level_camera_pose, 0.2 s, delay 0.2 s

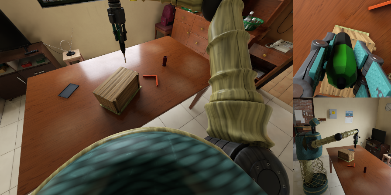R -168 306 705, -1 100 0, 85 0 -52, 31. Base. Head -17 54. Camera 677, 0 81 59, 100 0 0
R458577426499600500585500448031 B500500500 E500500

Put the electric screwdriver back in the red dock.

R479575439499600500585500448022
